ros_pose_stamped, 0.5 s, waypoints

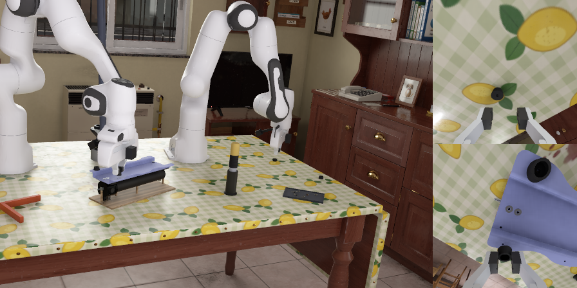R 501 -86 130, 0 0 -100, -71 71 0, 17. L 151 743 47, 0 0 -100, -71 71 0, 32. Camera 2086 -572 699, -85 44 -27, 44 89 9
right_pose: {position: {x: 0.5010, y: -0.0863, z: 0.1298}, orientation: {x: 0.383, y: -0.924, z: -0.001, w: 0.001}}
right_gripper: {position: 0.0167}
left_pose: {position: {x: 0.1507, y: 0.7429, z: 0.0473}, orientation: {x: 0.383, y: -0.924, z: 0.000, w: 0.001}}
left_gripper: {position: 0.0317}

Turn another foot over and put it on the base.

right_pose: {position: {x: 0.5032, y: -0.0896, z: 0.1207}, orientation: {x: 0.383, y: -0.924, z: -0.001, w: 0.001}}
right_gripper: {position: 0.0137}
left_pose: {position: {x: 0.1504, y: 0.7427, z: 0.0470}, orientation: {x: 0.383, y: -0.924, z: 0.003, w: 0.003}}
